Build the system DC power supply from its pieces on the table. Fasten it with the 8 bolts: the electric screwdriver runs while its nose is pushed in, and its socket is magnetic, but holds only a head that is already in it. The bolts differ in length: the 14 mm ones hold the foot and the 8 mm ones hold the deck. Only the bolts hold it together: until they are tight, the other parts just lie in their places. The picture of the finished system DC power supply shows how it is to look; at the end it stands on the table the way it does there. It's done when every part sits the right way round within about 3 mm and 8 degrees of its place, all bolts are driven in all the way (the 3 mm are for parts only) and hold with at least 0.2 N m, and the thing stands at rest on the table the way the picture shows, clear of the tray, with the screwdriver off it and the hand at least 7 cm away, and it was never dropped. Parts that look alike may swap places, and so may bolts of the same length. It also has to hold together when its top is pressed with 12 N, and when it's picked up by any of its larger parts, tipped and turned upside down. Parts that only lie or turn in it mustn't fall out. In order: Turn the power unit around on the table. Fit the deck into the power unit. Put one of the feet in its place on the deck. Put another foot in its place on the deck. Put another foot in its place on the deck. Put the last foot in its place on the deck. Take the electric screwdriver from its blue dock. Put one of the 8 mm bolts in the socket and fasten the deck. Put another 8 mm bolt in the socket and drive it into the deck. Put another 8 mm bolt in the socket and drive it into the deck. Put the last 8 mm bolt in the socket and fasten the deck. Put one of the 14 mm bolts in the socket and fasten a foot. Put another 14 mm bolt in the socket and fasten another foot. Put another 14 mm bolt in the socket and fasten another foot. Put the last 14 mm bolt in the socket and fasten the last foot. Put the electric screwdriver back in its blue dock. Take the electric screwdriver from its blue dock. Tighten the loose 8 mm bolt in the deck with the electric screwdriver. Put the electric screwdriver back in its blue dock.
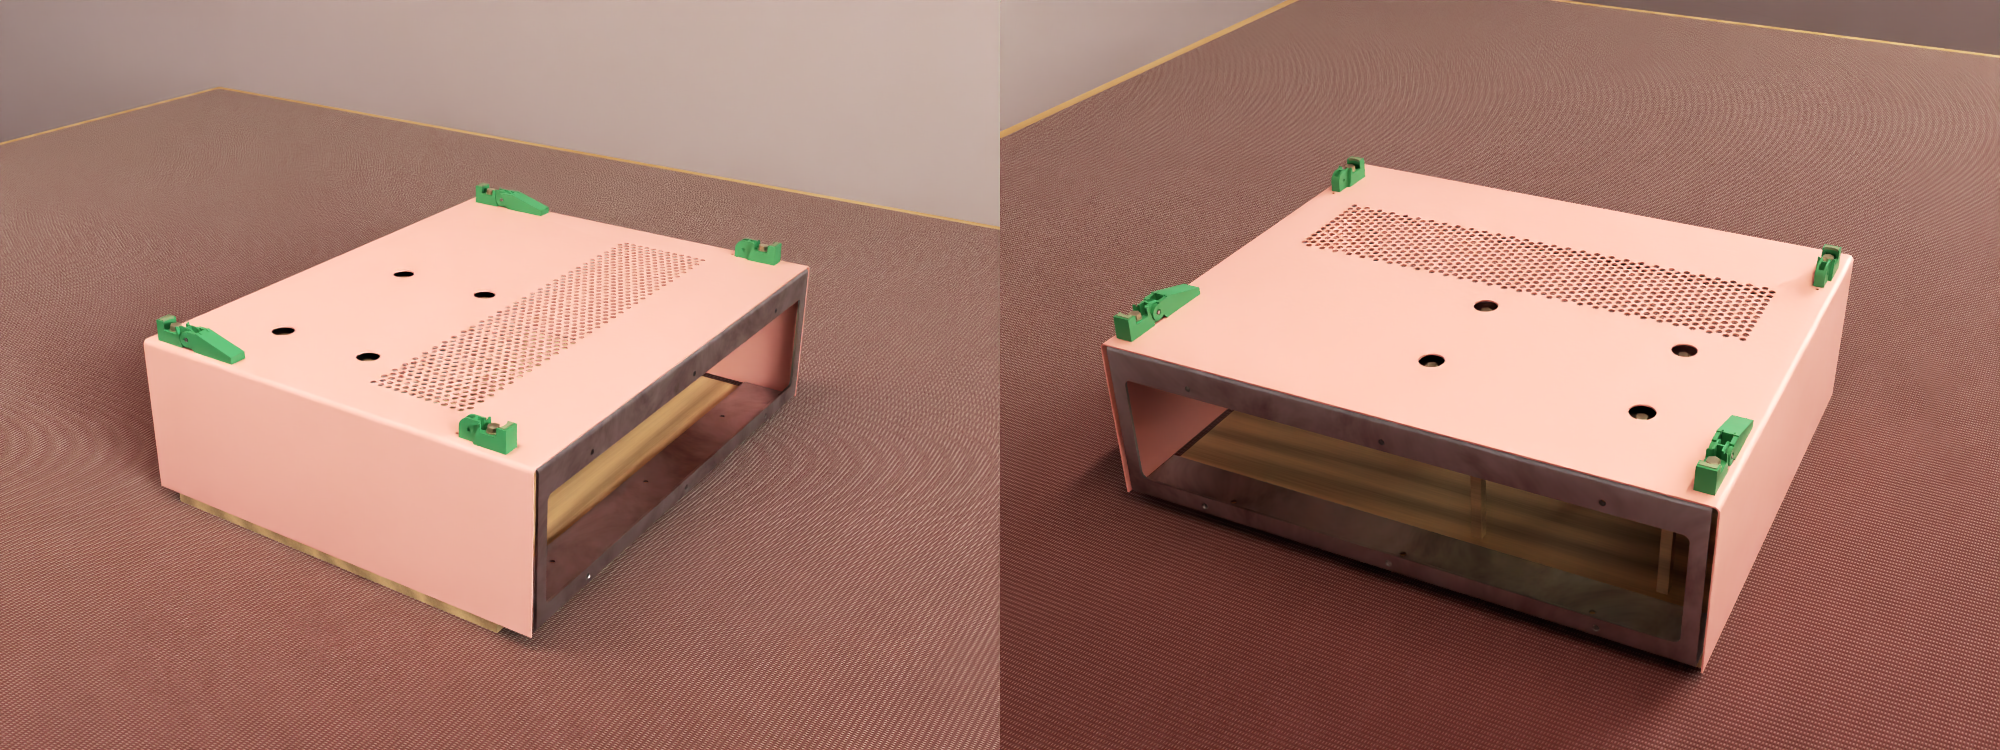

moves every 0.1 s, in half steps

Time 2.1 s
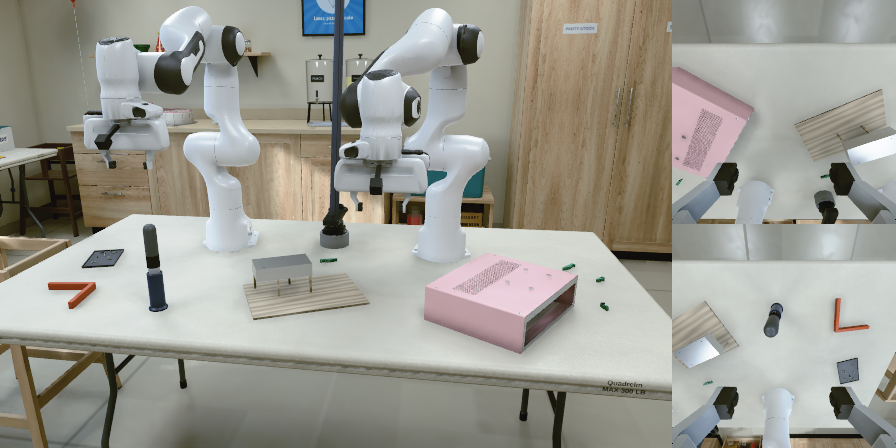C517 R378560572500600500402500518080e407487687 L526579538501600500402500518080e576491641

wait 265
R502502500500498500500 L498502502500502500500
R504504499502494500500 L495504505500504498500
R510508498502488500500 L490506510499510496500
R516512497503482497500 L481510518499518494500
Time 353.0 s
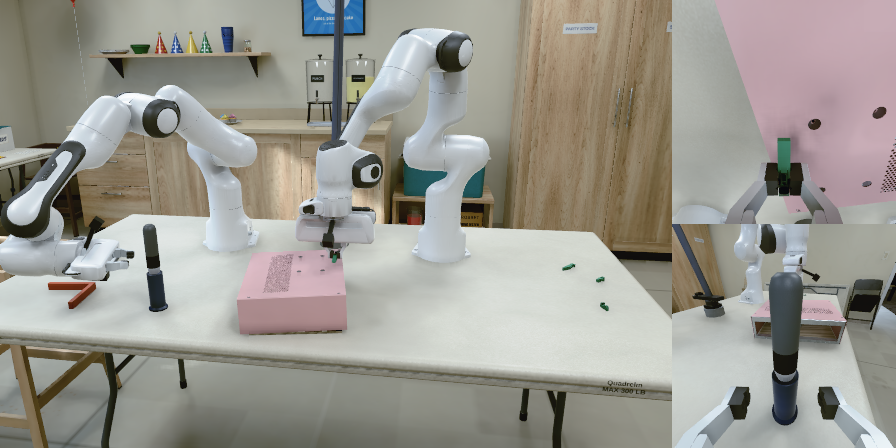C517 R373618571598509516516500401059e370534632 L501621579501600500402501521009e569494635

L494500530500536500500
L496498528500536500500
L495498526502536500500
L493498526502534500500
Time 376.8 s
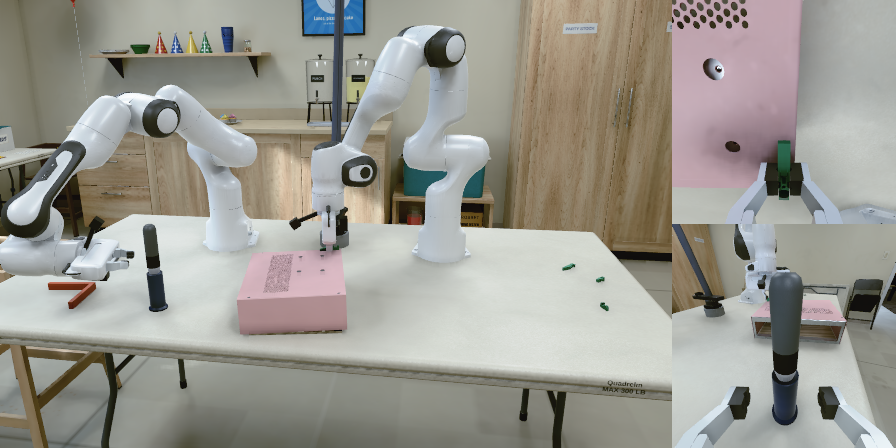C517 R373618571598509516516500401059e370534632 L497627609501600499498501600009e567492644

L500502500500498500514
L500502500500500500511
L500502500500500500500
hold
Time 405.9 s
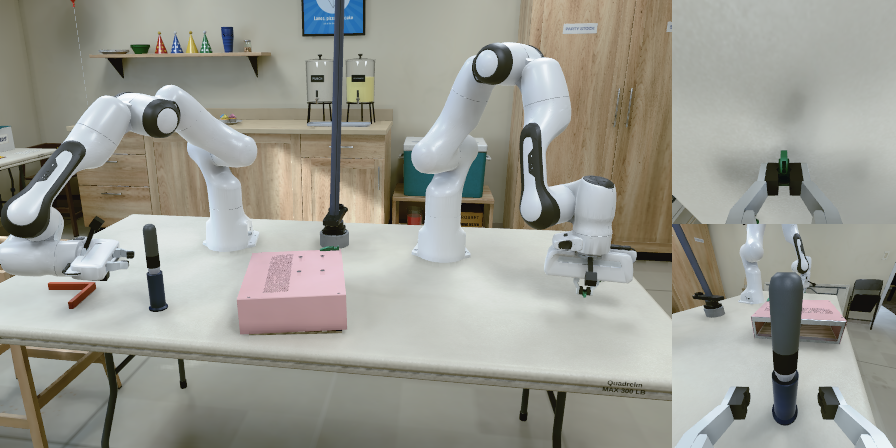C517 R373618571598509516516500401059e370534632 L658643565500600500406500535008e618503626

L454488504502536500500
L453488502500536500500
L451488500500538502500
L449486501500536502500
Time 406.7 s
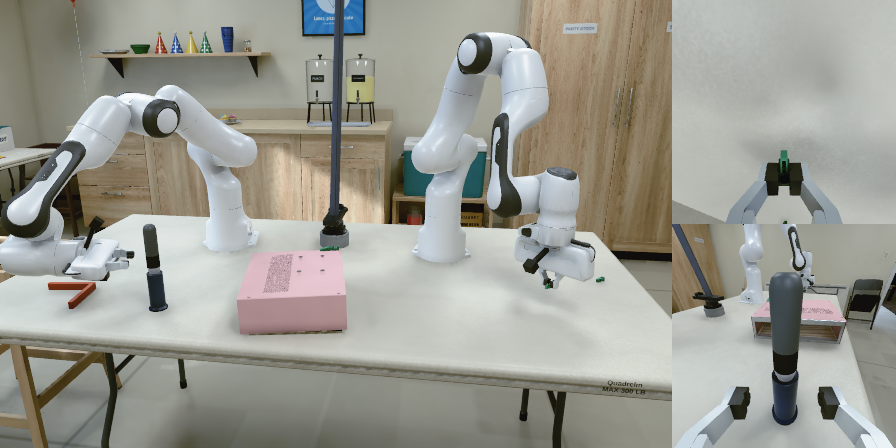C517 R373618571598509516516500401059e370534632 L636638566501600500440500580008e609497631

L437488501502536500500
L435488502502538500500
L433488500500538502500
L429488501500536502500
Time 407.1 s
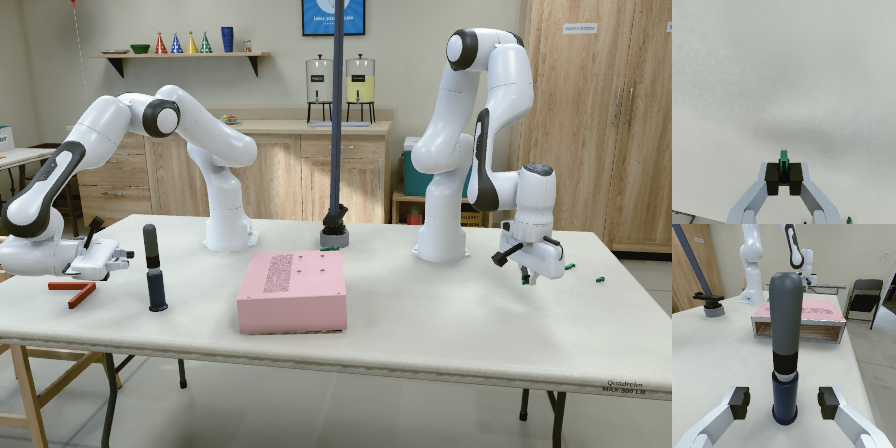C517 R373618571598509516516500401059e370534632 L622635566501600501465500594008e603494634

L427488501500536500500
L425488504500538500500
L424488506500538500500
L421488505500536500500
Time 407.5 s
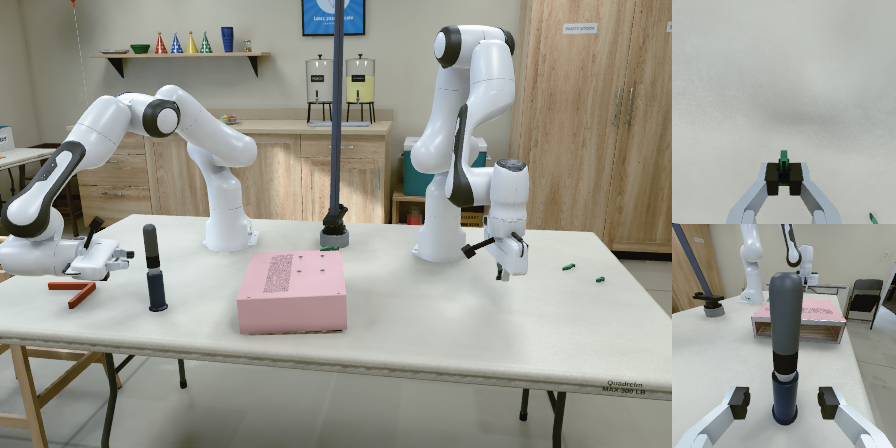C517 R373618571598509516516500401059e370534632 L606632567501600500493500600008e596492637

L420490507502536502500
L418488507502538502500
L414486510500538500500
L415486512500538500500
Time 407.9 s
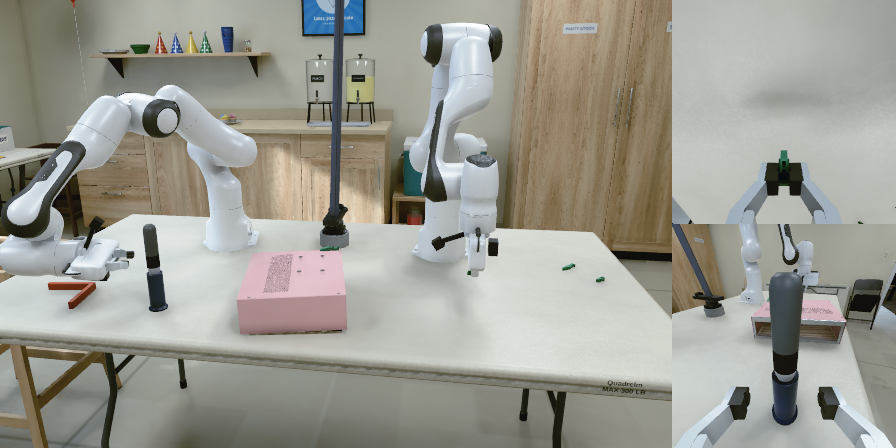C517 R373618571598509516516500401059e370534632 L586629569501600500525499597009e588490641

L415488514500538500500
L414488517502536500500
L414488520502536500500
L415490522502538502500
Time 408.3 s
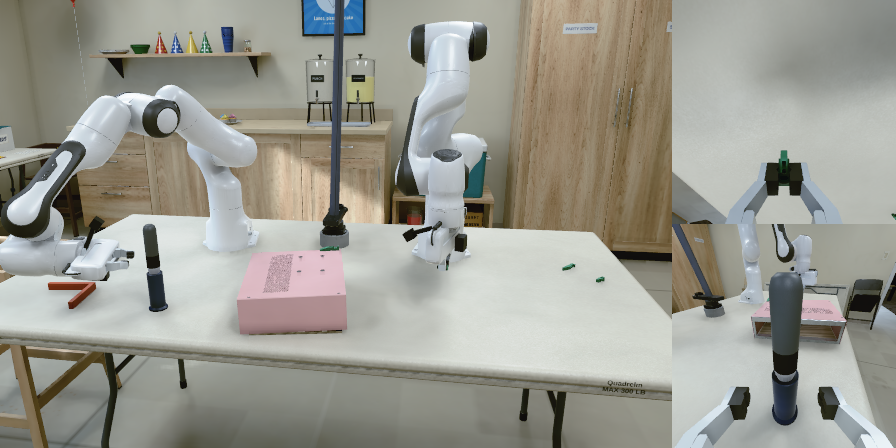C517 R373618571598509516516500401059e370534632 L570627572502600501547498588009e580489646

L415490522500538502500
L415490522500536502500
L417488524500538500500e474500522
L420488526502538500500
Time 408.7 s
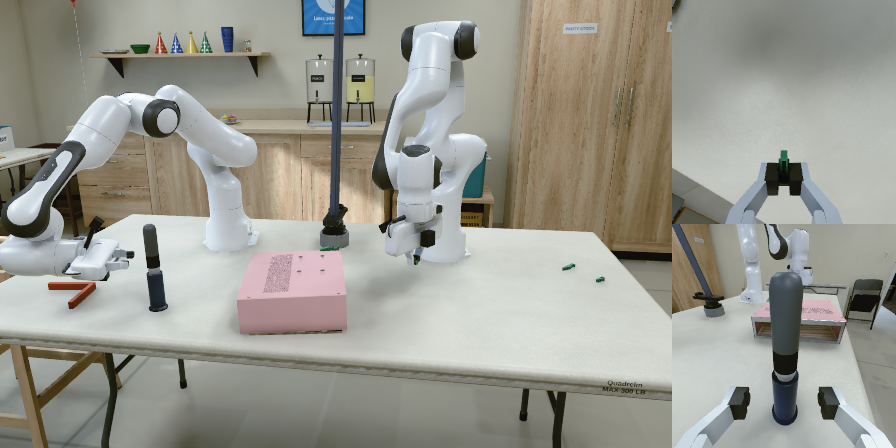C517 R373618571598509516516500401059e370534632 L549625578502600500573498568009e575489651

L420486525502536502500
L422486527500536502500
L424488529500538500500
L427492532502538500500
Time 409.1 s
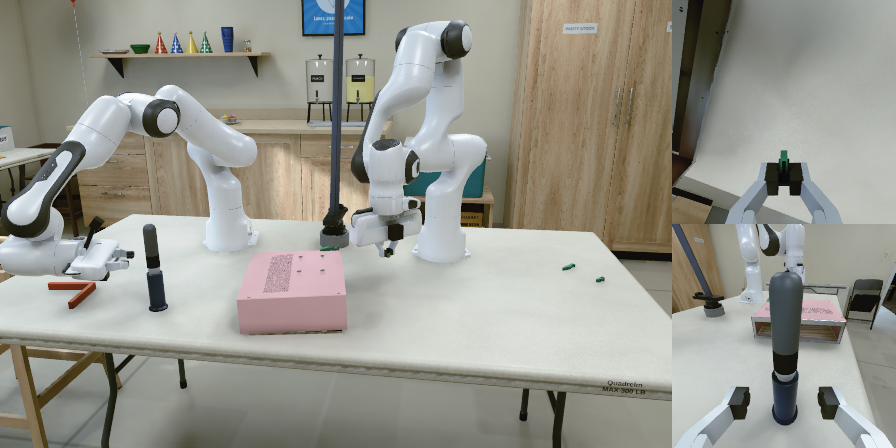C517 R373618571598509516516500401059e370534632 L532622584502600500589498545009e572489655

L429492532502538502500
L431492531500538502500
L433492531500536502500
L437492530502536500500
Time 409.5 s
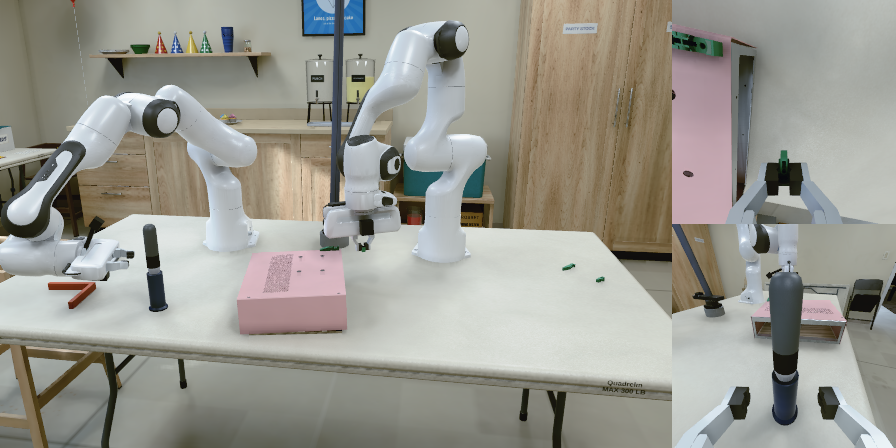C517 R373618571598509516516500401059e370534632 L517620591502600500598498518009e570489655

L440494527502538500500
L442496527502538502500
L442494527500538502500
L444492526500536502500
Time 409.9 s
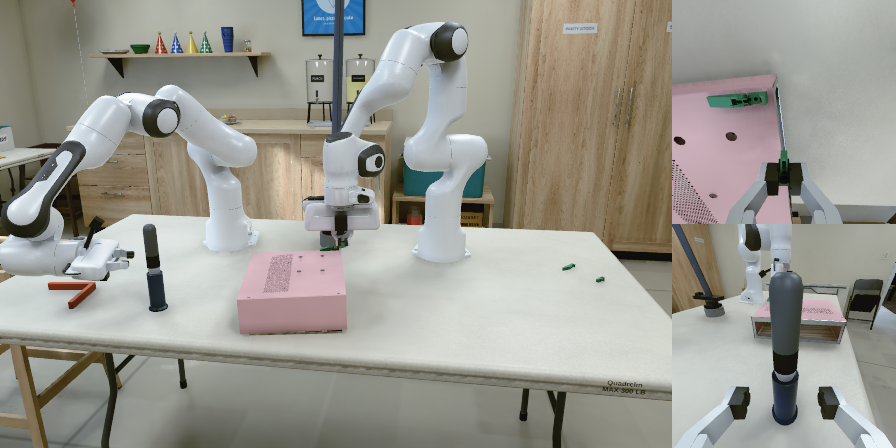C517 R373618571598509516516500401059e370534632 L505619596503600500599497489008e570490652

L446494524502536500500
L448496524502538500500
L450496525500538502500e503506465
L454496524500536502500
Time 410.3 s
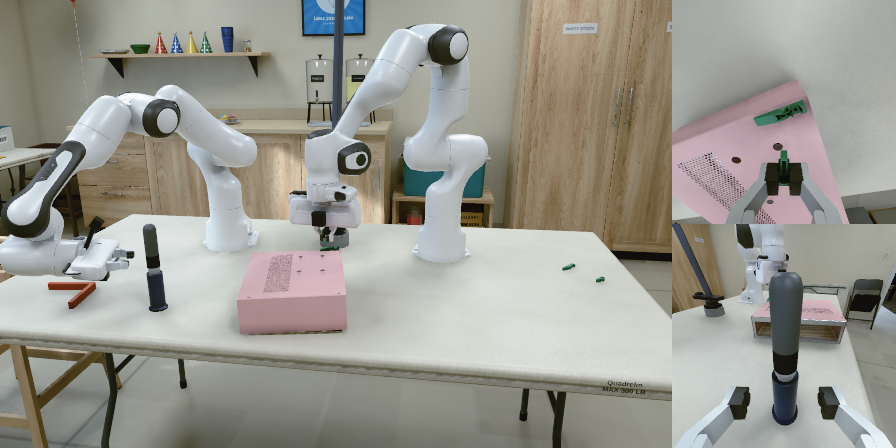C517 R373618571598509516516500401059e370534632 L493617602503600500592497461008e570491645

L455496520502536502500
L457496519502538500500
L457498519502538500500
L457498518500536502500
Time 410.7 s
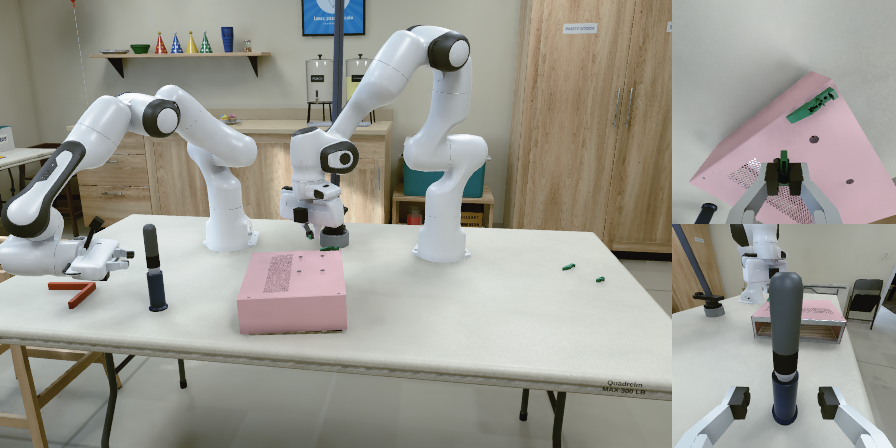C517 R373618571598509516516500401059e370534632 L484617606503600500577498437008e569493637

L460500515502536502500
L462500514502536500500
L464502512500536500500
L459502511500536502500
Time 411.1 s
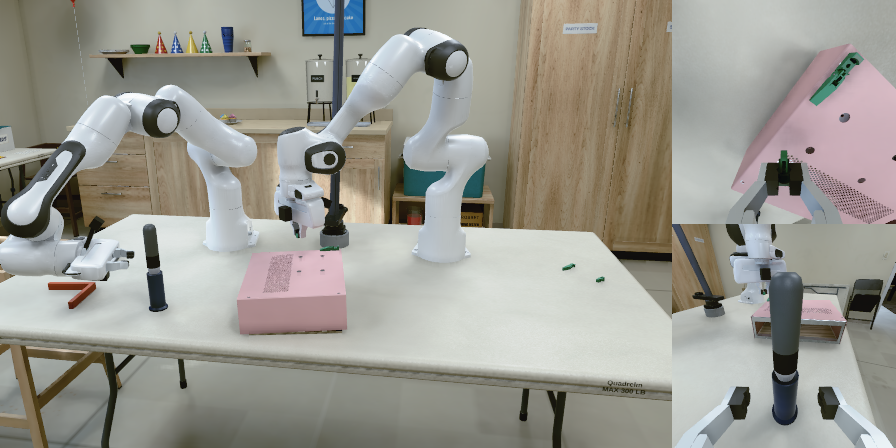C517 R373618571598509516516500401059e370534632 L475617609503600500557498418008e567497629

L456502505500536502500
L451504500500536500500
L444504498502538500500
L438506495502538502500
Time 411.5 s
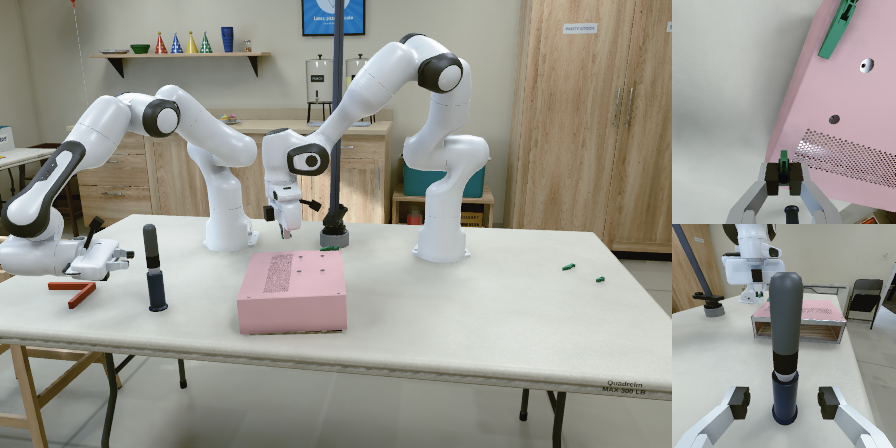C517 R373618571598509516516500401059e370534632 L466617610504600500535499406008e563503620

L437510493500536502500
L441512494500532500500
L450512494500528500500
L464514495498520502500
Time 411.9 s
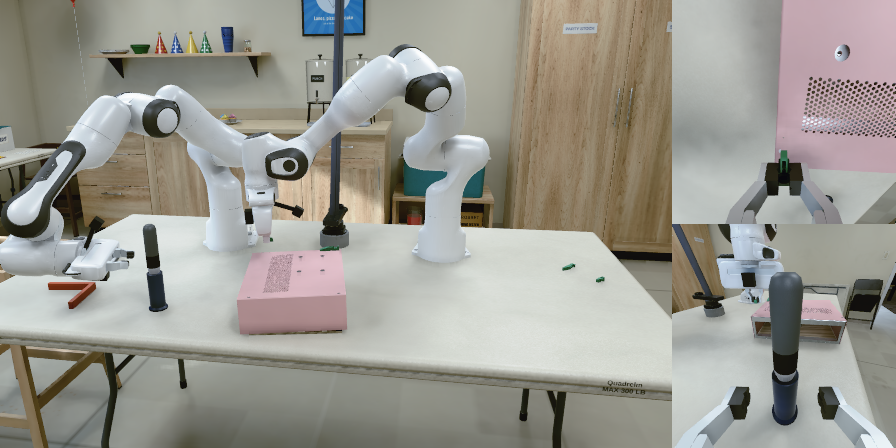C517 R373618571598509516516500401059e370534632 L452620608504600501507500400008e555512613

L481518498498510502500
L494518501
hold
L500502500
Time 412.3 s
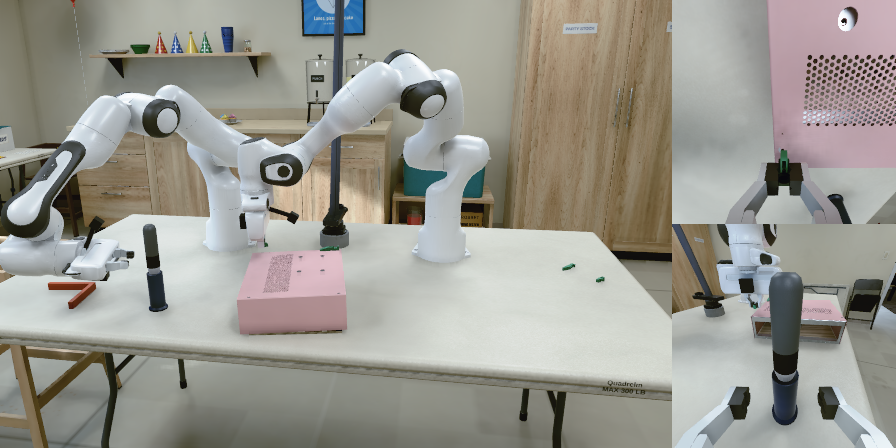C517 R373618571598509516516500401059e370534632 L450623608503600500502500400009e553515612

hold
hold
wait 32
L500504500
L500508500
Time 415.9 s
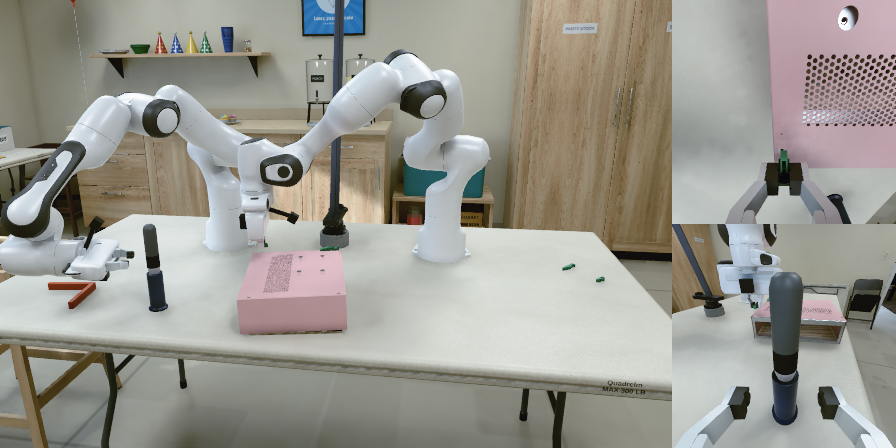C517 R373618571598509516516500401059e370534632 L450623608503600500502500400009e552515612

L500514502502502498500
L500518502
L500518502
L498514500
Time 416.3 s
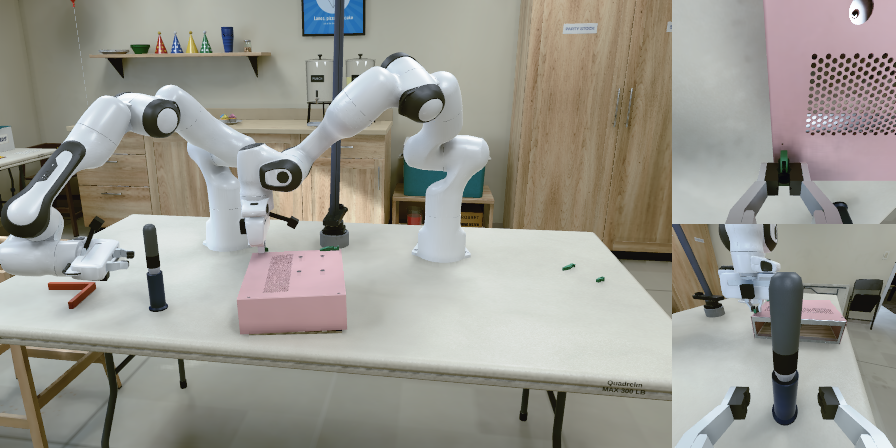C517 R373618571598509516516500401059e370534632 L450627608504600501501501400009e551517610

L498510500
L500506500
L500502500500500500515
L500502500500500498511
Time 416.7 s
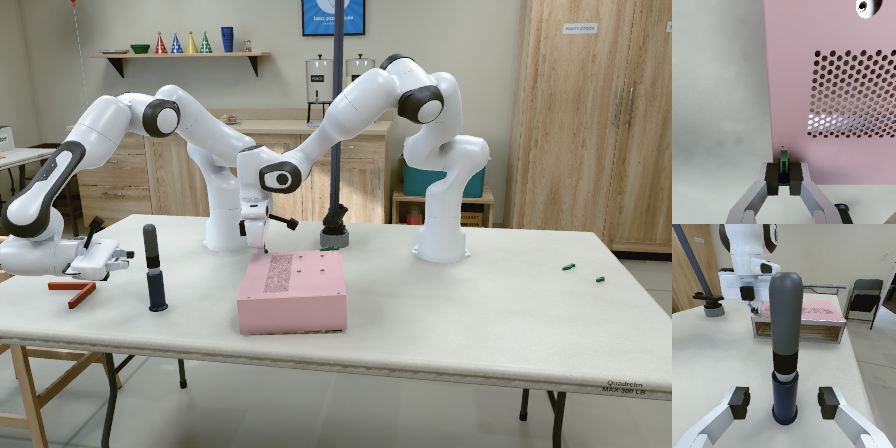C517 R373618571598509516516500401059e370534632 L450628608504600501501501400014e551518610

hold
L500500500500500500500
L500496500
L500490500
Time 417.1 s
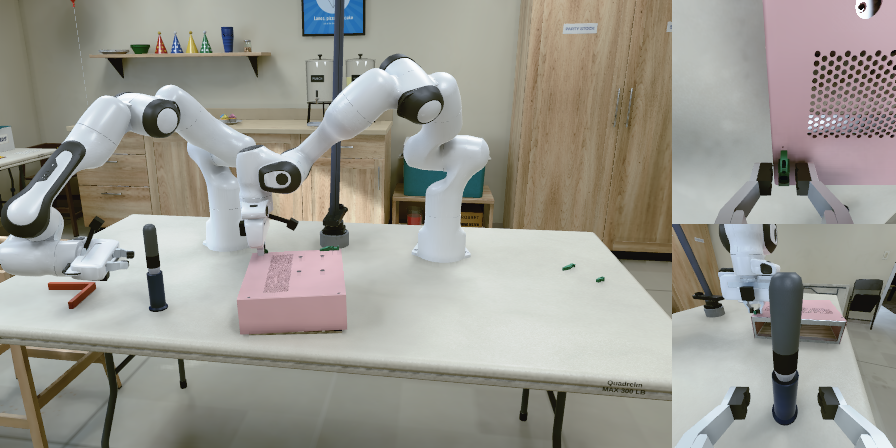C517 R373618571598509516516500401059e370534632 L450628608505600501501500400020e550518610

L500480500
L502468500
L500466500
L500472500
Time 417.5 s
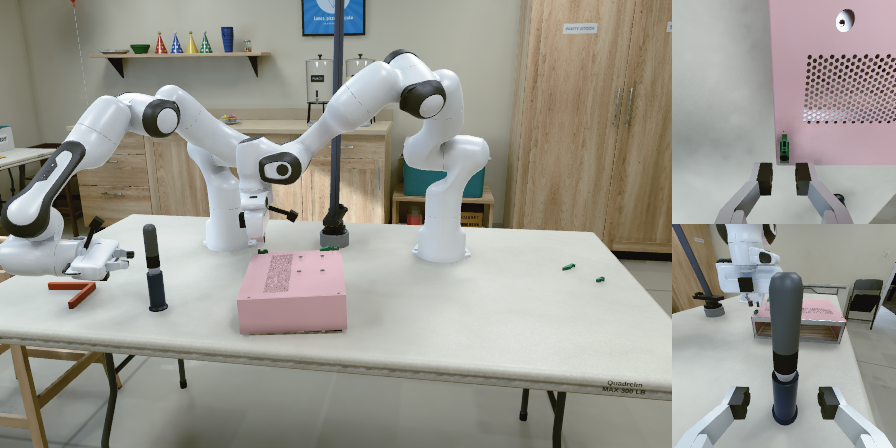C517 R373618571598509516516500401059e370534632 L450621608504600500501500400020e552515612

L500484500
hold
hold
L500500500
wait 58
L500496500
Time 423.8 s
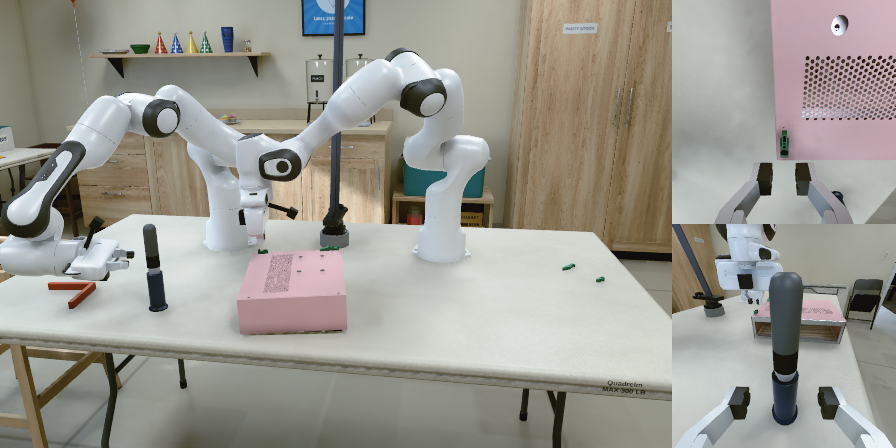C517 R373618571598509516516500401059e370534632 L450620608505600501502500400020e553514612

L502488500
L506480501500496500504
L522480506500486500500
L537486508500476500500
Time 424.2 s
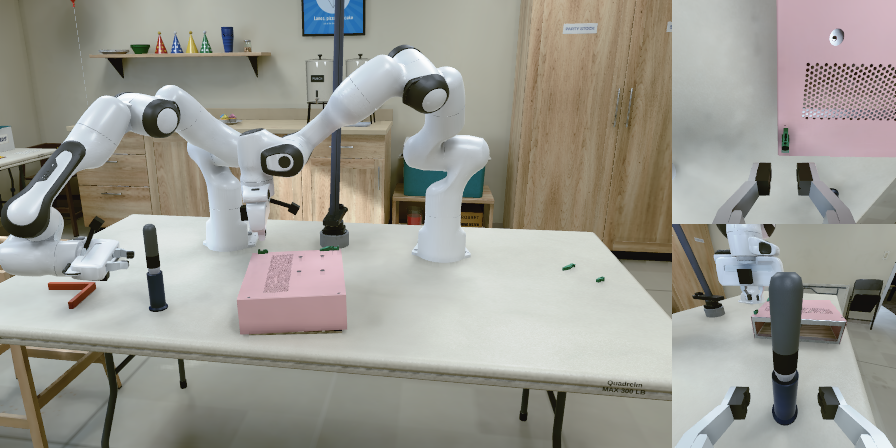C517 R373618571598509516516500401059e370534632 L451617609505600501504500400022e555511614

L547494510500470500500
L551498509500466500500
L553500509500462500500
L549500510500462502500
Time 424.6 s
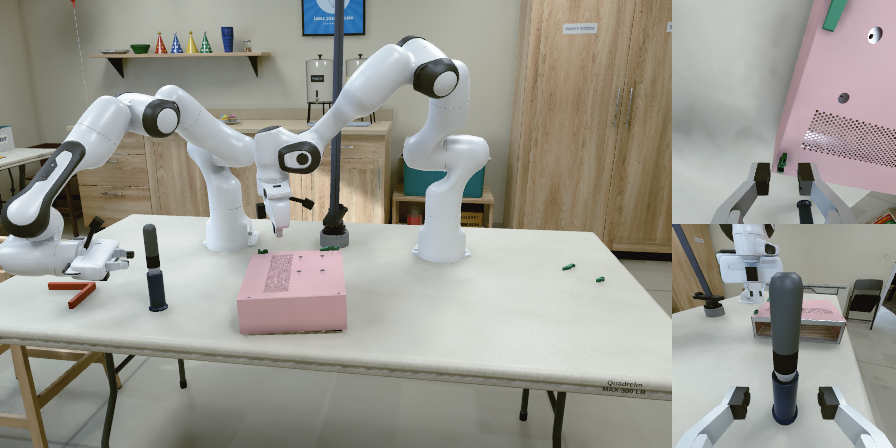C517 R373618571598509516516500401059e370534632 L462616611504600501531500405024e562503620

L540500506502464500500
L533500501502464500500
L528500498500464500500
L525500495500464500504
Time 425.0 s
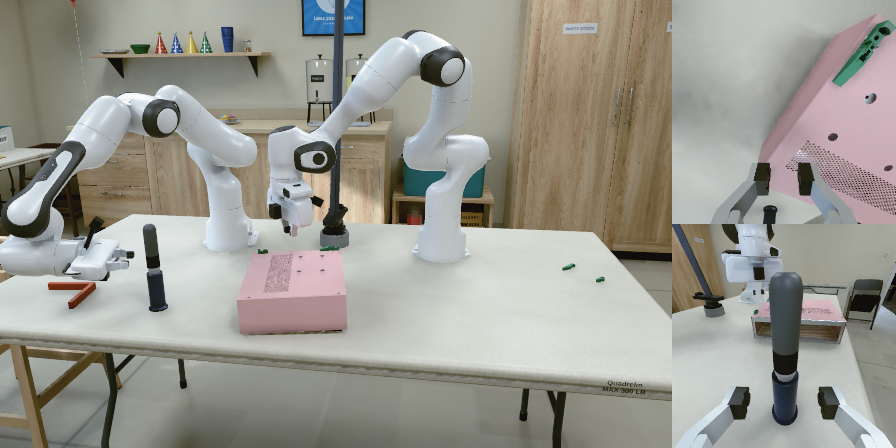C517 R373618571598509516516500401059e370534632 L470616612502600502553501415024e566498627

L523502493502464500500
L525502493502464500500
L525502493500464500500
L525502491500464500500
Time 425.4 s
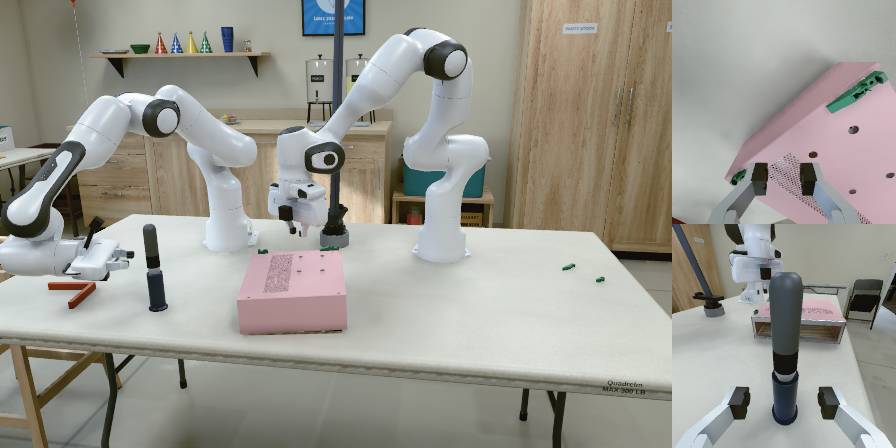C517 R373618571598509516516500401059e370534632 L475616610501600503577501436028e567496631

L527502490502464498500
L526500488502464498500
L528500488500464500500
L530502485500464500500
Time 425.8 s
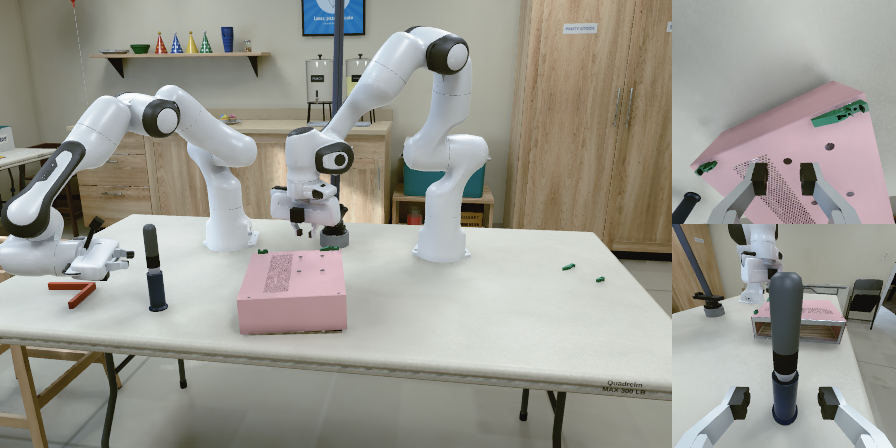C517 R373618571598509516516500401059e370534632 L481616608501600504592501460028e569494636

L530504487500464500500
L530504485502464500504
L532504485502464498500
L533504483502464498500
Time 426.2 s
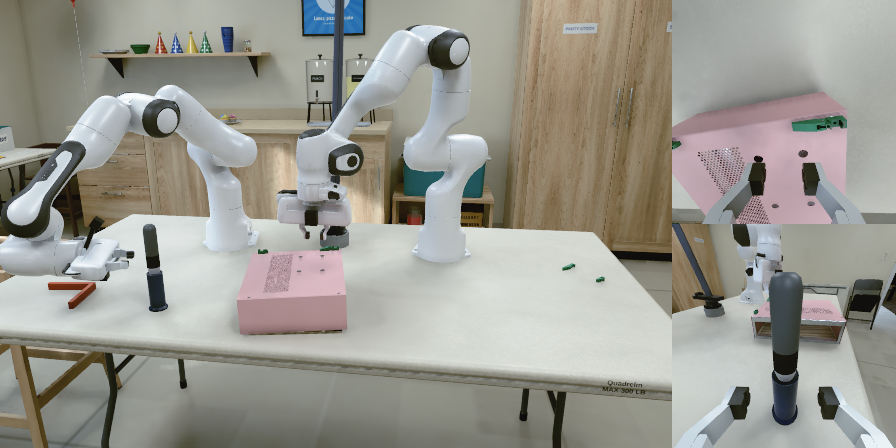C517 R373618571598509516516500401059e370534632 L488617605500600505599501487032e570492641

L533504483502464500500
L534502478500464500500
L538500477500464498500
L538500476502464498500
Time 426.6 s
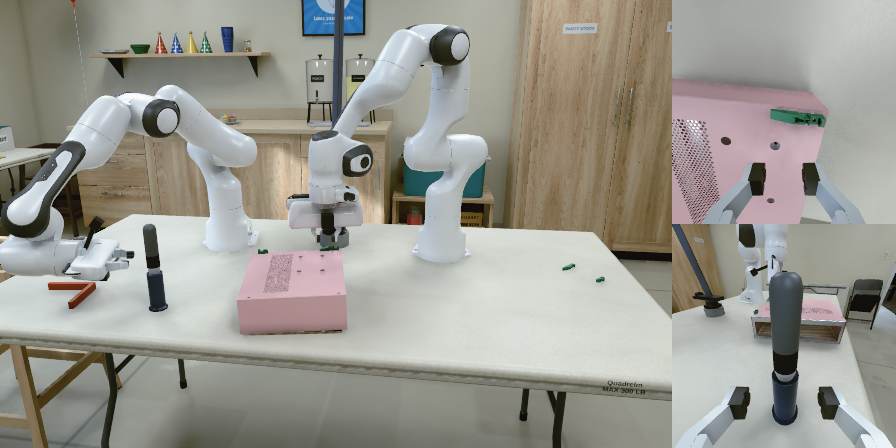C517 R373618571598509516516500401059e370534632 L496618600499600506599501515032e570490646

L542502475502464498500
L546504474502464500500
L547504471502464500500
L553506470502464498504
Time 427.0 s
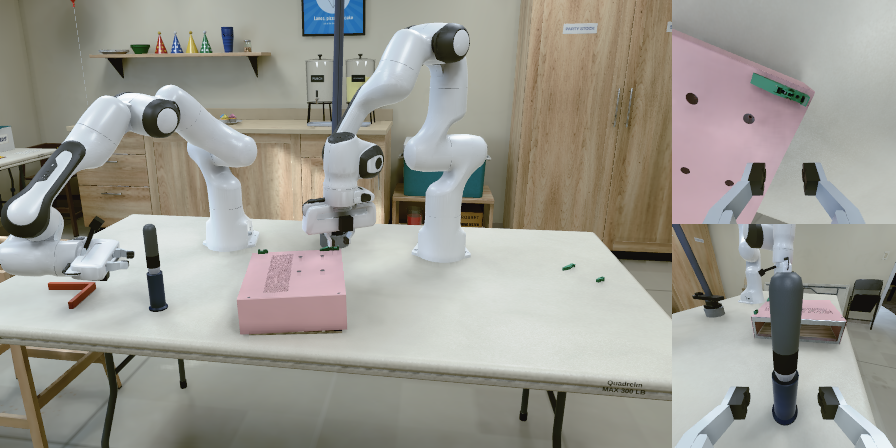C517 R373618571598509516516500401059e370534632 L504618596497600507592500538032e571490650

L556504467502464498500
L559504469502464498500
L565504468502464498500
L569504469502464498500
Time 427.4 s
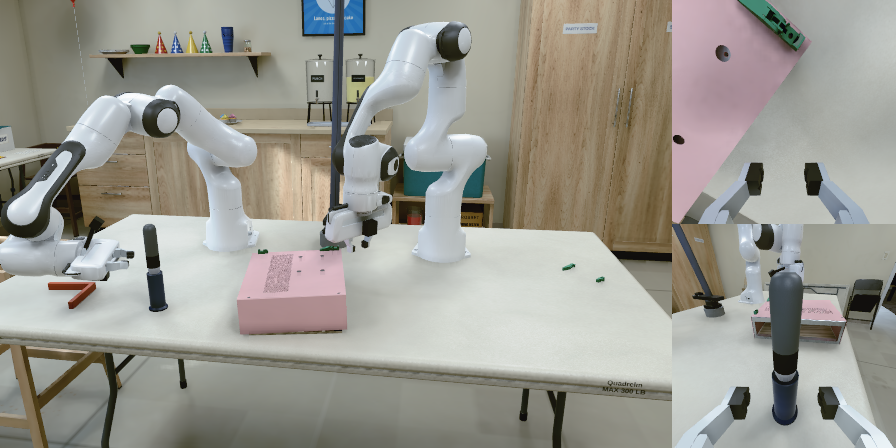C517 R373618571598509516516500401059e370534632 L518620588497600507576498565036e571489652

L573506468503464497500
L577506467503464497500
L585506469502464498500
L592506472502464498500
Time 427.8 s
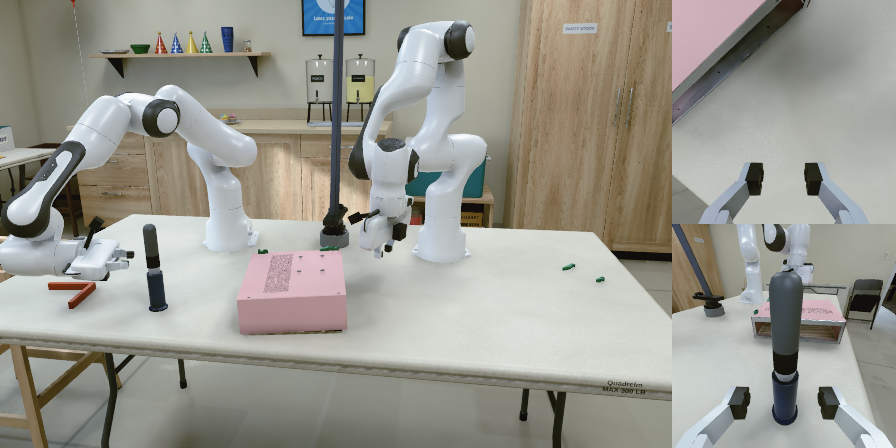C517 R373618571598509516516500401059e370534632 L535621581496600508555496583036e573489652

L597504475503464497500
L590502479502468498500
L555500488500480498500
L518500496
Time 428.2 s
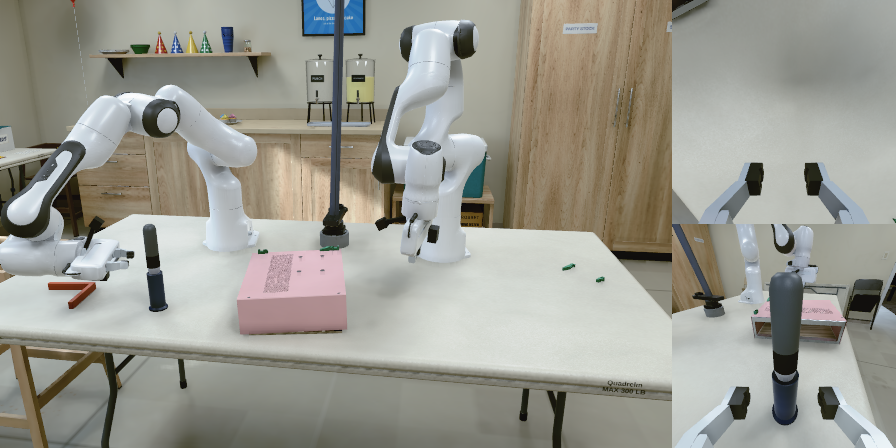C517 R373618571598509516516500401059e370534632 L551622577494599509536494593036e575489652

hold
hold
hold
L520502496502494500504
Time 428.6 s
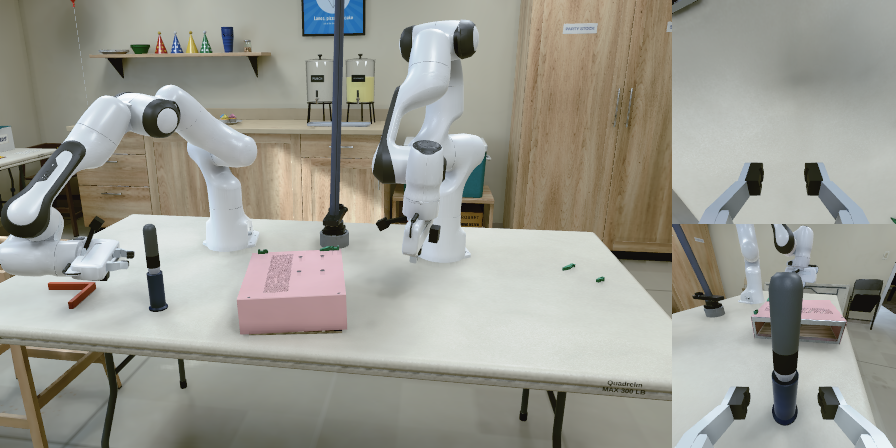C517 R373618571598509516516500401059e370534632 L552621576495600508535494593036e575489652

L561506487502480500500
L593508484502470500500
R500500498 L604506488504468499500
L603504494503468497500
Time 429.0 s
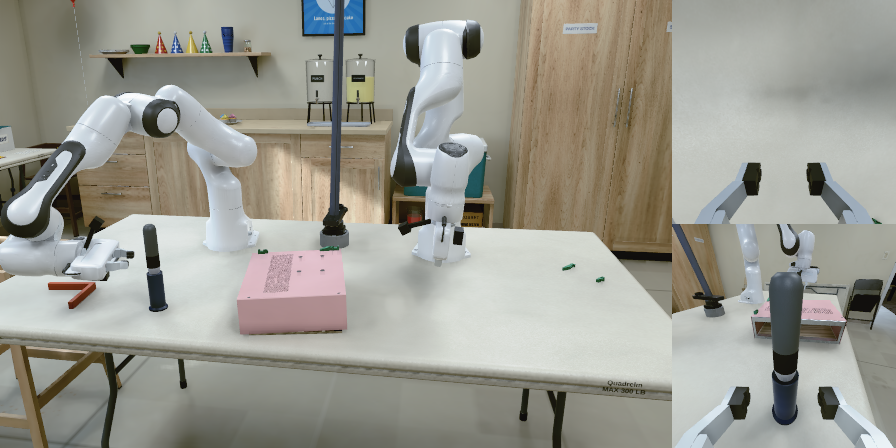C517 R373618571598509516516500401059e370534632 L569623574494599509517492598040e579488650

R502500500 L604504498503470497500
L607506502502470498500
L607506504502468498500
L604504508503470495500
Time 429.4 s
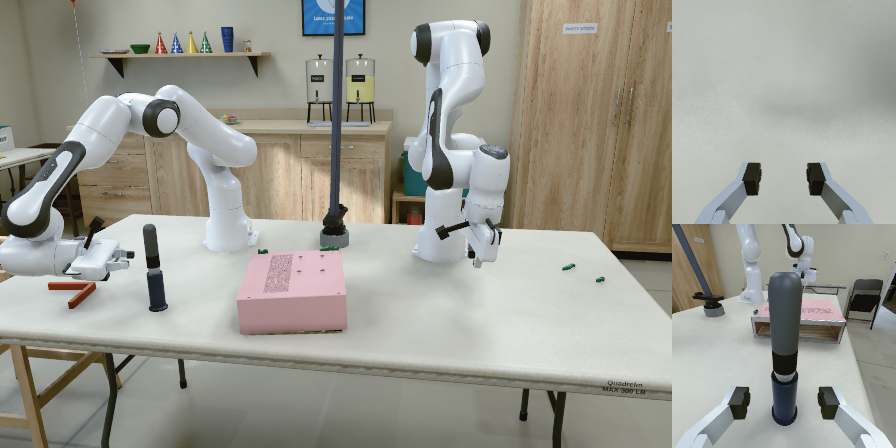C517 R373618571598509516516500401059e370534632 L592624574492599510494490599040e584488648

L603504515503470495500
L601506523503468497500
L599506530503468497500
L597506532503468495500
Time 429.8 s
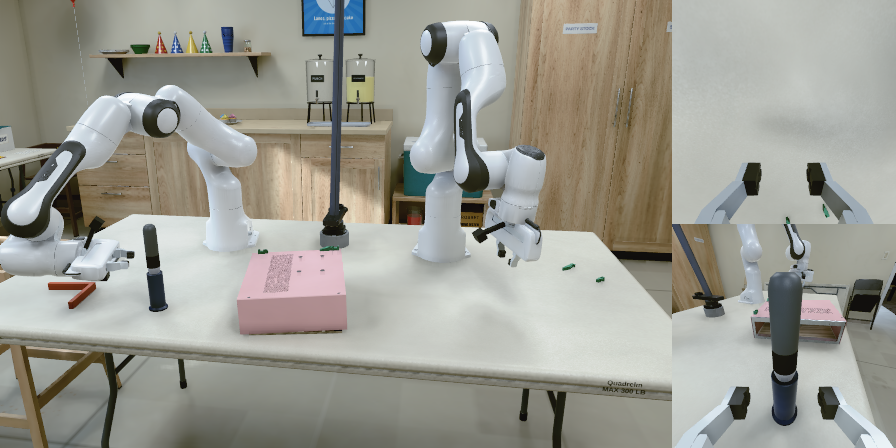C517 R373618571598509516516500401059e370534632 L611625578492599511473487596040e590489647

L597508534503466495500
L596508539503466497500
L593506543503464497500
L587504545503464495500
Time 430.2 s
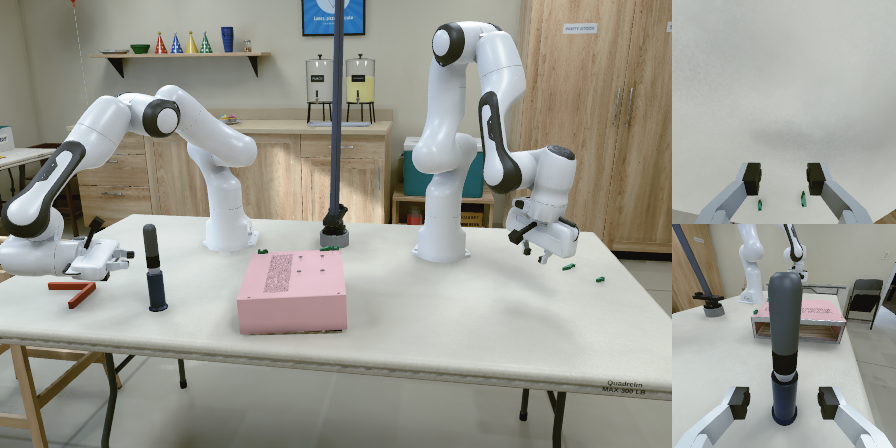C517 R373618571598509516516500401059e370534632 L634627587490599511447486584040e596489647

L583506543505464495500
L575508543505464495500
L569508544505464495500
L562506542505464495500
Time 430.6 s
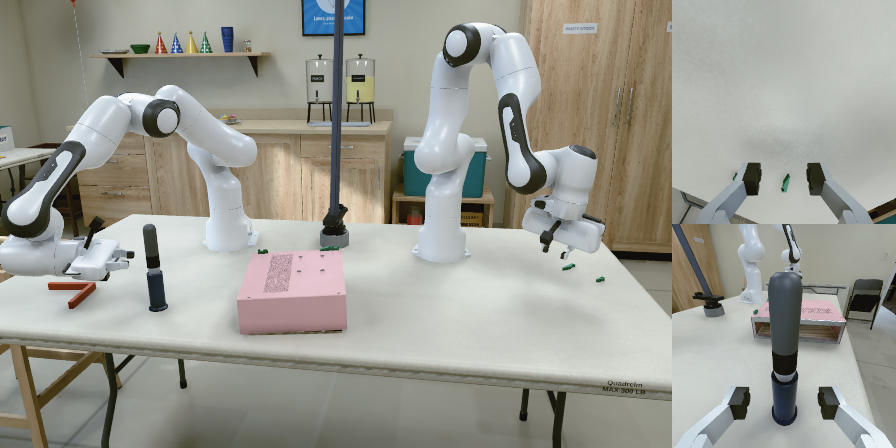C517 R373618571598509516516500401059e370534632 L651628596490599512426485565040e602490647

L556506543505464497500
L550506540505464497500
L545508539505464495500
L541508536505464495500
